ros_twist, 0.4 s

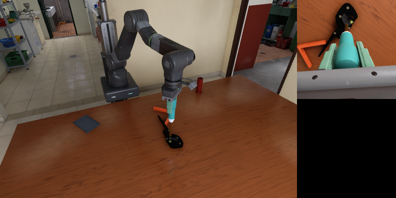R 709 134 218, -1 -1 -100, 66 -75 0, 37. Base. Camera 1301 -164 703, -80 25 -55, 33 94 -4

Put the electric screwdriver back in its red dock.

twist: {linear: {x: -0.014, y: 0.015, z: 0.038}, angular: {x: 0.00, y: 0.00, z: 0.00}}
gripper: {position: 0.028}
cmd_vel: {linear: {x: 0.000, y: 0.000}, angular: {z: 0.000}}
